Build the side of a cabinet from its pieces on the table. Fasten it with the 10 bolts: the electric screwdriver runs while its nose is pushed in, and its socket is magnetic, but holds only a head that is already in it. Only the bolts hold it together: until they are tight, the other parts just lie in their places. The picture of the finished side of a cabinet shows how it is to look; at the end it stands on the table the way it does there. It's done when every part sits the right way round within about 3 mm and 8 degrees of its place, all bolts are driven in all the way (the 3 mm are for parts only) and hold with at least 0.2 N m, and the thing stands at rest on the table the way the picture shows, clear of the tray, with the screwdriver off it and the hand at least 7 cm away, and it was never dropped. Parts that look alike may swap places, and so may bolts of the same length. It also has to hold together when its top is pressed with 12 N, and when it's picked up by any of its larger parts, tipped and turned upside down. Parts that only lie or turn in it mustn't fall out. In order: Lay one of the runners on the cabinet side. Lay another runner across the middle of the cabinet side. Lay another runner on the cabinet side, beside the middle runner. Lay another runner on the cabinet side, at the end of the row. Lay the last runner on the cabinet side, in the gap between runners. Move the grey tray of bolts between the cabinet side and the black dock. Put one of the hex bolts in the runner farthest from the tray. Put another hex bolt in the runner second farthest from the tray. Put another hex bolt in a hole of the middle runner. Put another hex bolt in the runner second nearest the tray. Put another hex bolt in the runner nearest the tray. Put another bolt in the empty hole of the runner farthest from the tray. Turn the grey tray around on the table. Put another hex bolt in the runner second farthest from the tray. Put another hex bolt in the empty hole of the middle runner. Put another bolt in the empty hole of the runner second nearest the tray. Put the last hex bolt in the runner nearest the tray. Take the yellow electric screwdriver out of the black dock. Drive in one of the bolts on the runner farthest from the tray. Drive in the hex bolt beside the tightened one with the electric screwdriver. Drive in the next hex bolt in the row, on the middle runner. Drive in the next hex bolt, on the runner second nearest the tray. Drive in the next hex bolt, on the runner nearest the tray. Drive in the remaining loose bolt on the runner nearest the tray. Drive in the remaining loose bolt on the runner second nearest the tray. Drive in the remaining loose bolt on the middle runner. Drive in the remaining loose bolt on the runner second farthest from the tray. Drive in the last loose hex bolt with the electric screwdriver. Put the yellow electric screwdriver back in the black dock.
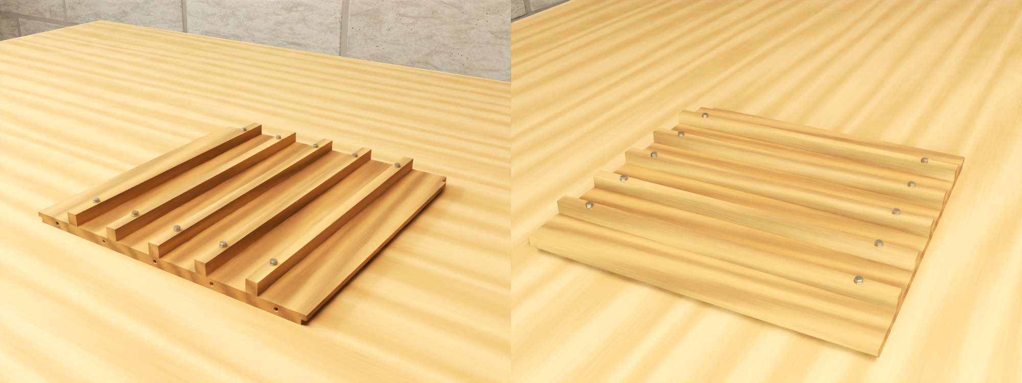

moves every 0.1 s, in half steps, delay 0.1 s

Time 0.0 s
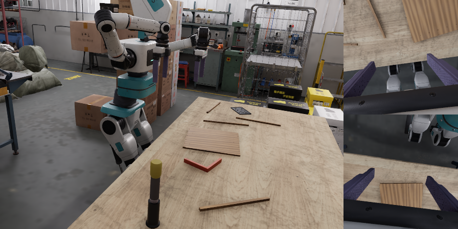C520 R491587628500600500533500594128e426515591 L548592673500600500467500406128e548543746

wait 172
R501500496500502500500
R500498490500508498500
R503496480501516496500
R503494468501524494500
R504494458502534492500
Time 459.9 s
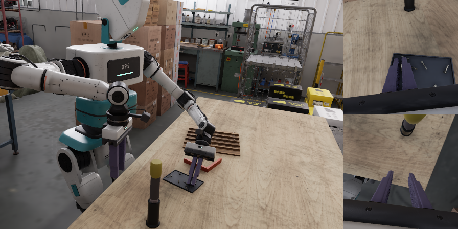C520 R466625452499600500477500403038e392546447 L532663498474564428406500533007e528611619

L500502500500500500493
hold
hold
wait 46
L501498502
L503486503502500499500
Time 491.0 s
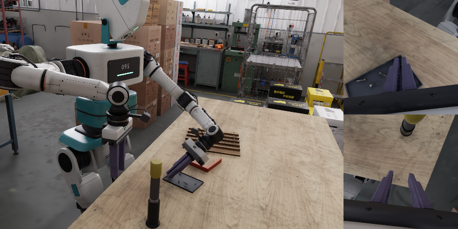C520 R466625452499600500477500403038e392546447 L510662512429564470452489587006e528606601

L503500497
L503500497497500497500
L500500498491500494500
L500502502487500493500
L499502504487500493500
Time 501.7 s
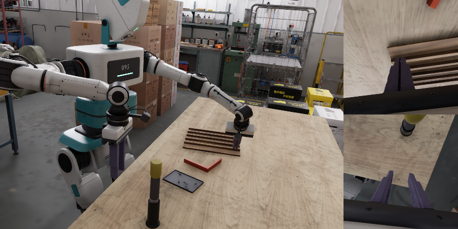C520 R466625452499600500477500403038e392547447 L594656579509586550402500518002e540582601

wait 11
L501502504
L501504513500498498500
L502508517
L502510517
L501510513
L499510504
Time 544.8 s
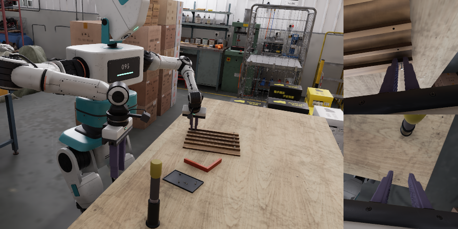C520 R466625452499600500477500403038e392546447 L545660641509586550402500518013e523573676

hold
hold
hold
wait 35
L499492496
L498482491
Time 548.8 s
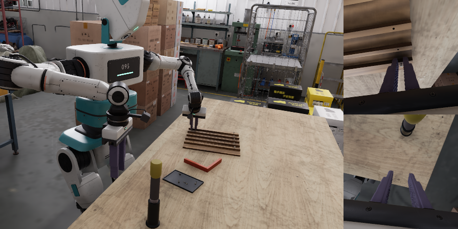C520 R466625452499600500477500403038e392546447 L545660641509586550402500518013e523573676

L498474483
L498470475498498500540
L495470460496492499540
L492476445494488499540e526506467
L488486425493482496540
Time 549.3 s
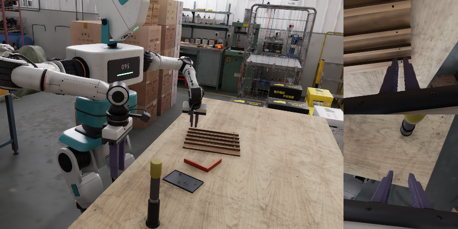C520 R466625452499600500477500403038e392546447 L544653635508587548401501516013e525573674

L487492413491478496540
L486496402489476495540
L486498398489476495540
L485496398488476497540
L484494400488476497528e529506427
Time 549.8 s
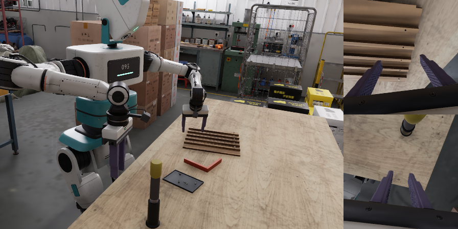C520 R466625452499600500477500403038e392546447 L541651608502591541400506493104e535579657

L485496398489476495500e528494424
L483498396487474495500e526492422
L483498396487474495500e519492424
L487496396487476495500
L487496396487476495500
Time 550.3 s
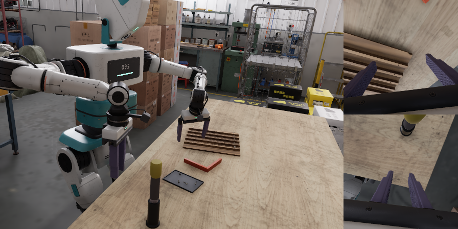C520 R466625452499600500477500403038e392546447 L536650580498595531405508469122e542579636

L484498400489476495500
L486496400487476495500
L488496401487476495500e497502434
L488496399487476495500
L489494397487476495500
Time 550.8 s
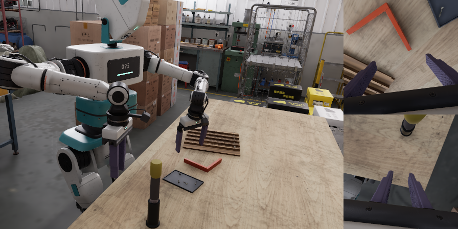C520 R466625452499600500477499403038e392546447 L533649552496598519416508446122e543581616

L489496397487476495500
L488496399487476495500
L486496398487476495500
L485494398487476495500
L487494405489478495500e472490434
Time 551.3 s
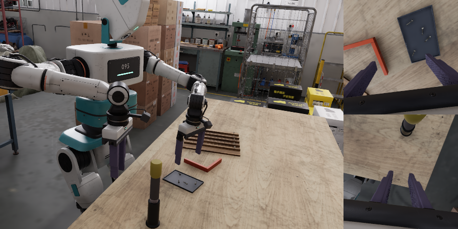C520 R466625452499600500477499403038e392546447 L529647524497600508431504428122e538582595

L491492414489480495500
L495494431491484496500
L499498452493490496500
L501500476
hold
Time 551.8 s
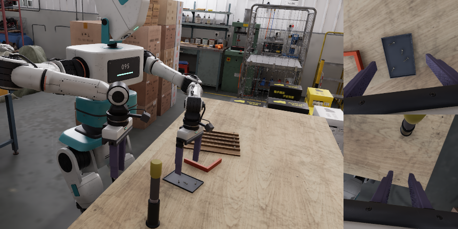C520 R466625452499600500477500403038e392546447 L527646505500600501443500418122e530580580

L500500500498500500500
hold
hold
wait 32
L500502502
L497514505
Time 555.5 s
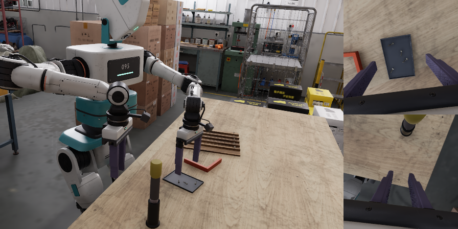C520 R466625452499600500477500403038e392546447 L527646505500600500443500418122e530580580

L496528509
L495540513
L494548515
L495550513
L496546509
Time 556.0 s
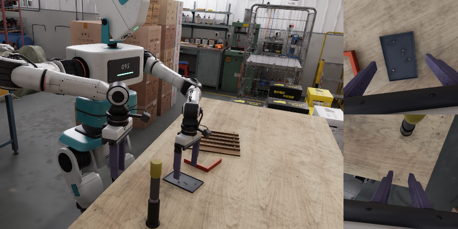C520 R466625452499600500477500403038e392546447 L526654508500600500443500418122e530585583

L499534506
L499522504
L500510500
hold
L500500500
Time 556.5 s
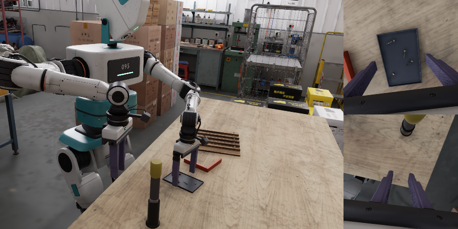C520 R466625452499600500477500403038e392546447 L526663509500600500443500418122e529589584

hold
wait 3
L500502500
L500506500500498500500
L500508500
L500510500
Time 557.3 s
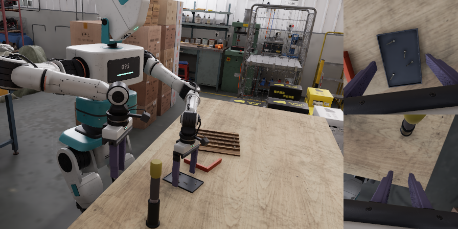C520 R466625452499600500477500403038e392546447 L526663509500600500443500418122e529589584

L500510500
L500510502
L500508502
hold
hold
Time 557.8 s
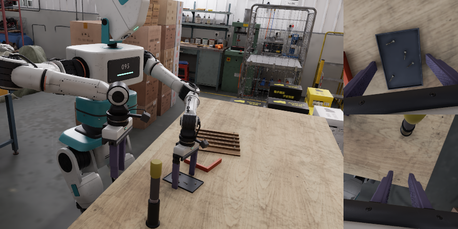C520 R466625452499600500477500403038e392546447 L526666510500600500443500418122e529591584

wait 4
L500500500500500500460
L500500500500500500460
L500500500500500500460
hold
L500500500500500500463
hold
hold
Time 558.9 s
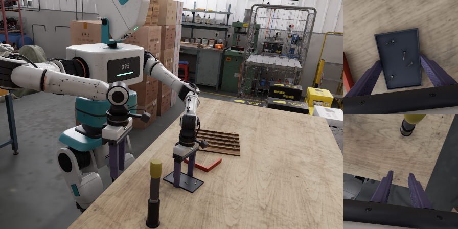C520 R466625452499600500477500403038e392546447 L525666509500600499443500418096e529591584

hold
hold
hold
hold
hold
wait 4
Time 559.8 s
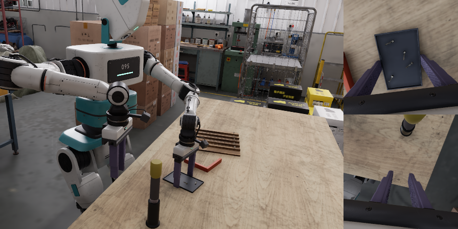C520 R466625452499600500477500403038e392546447 L525666509500600500443500418096e529591584

hold
hold
L502498500
L502492500
L501486502500502500500e506486499
L500480500500506500500
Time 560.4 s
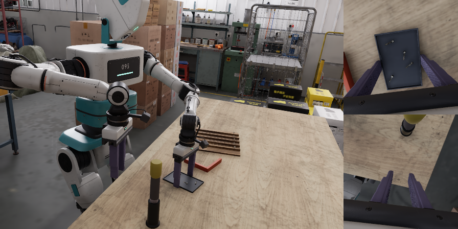C520 R466625452499600500477500403038e392546447 L526666510500600500443500418096e529591584

L497476497500510500500
L497472497500514500500
L499472498500520500500
L500480498500526500500
L499488498500530500500
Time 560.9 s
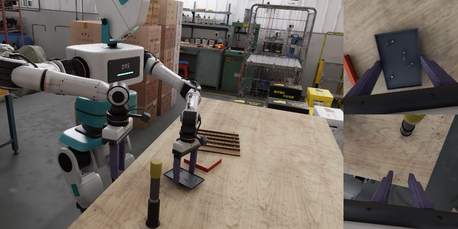C520 R466625452499600500477500403038e392546447 L526661510500600500436500423096e530587584

L500492498498532500500
L500492500498534500500
L500494500500536500500
L500494500500536500500
L500494500500536500500
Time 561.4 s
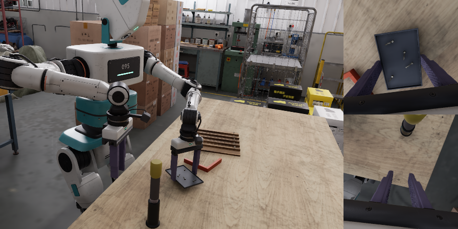C520 R466625452499600500477500403038e392546447 L526660509500600499414500449096e531586584

L500494500500536500500
L500494500500534500500
L500492500500534498500
L500492500500536498500e504490499
L498494500500536500500
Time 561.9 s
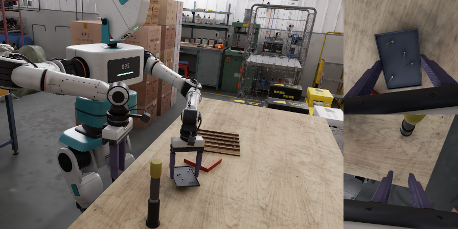C520 R466625452499600500477500403038e392546447 L526660509500600500402500482096e531586584

L500496500500536500500
L500494498500536500500
L500494500500534500500
L500494500500534500500
L500494500498536500500e502490500
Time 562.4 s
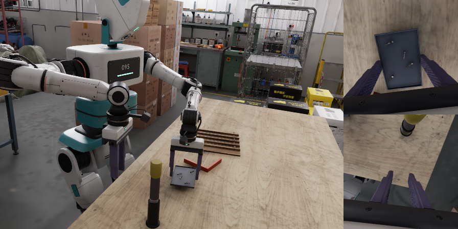C520 R466625452499600500477500403038e392546447 L526660509500600500401500514096e531585583

L500494500498536500500
L500494500500536500500
L498496501502534500500
L498494500500534500500
L500494500500536500500
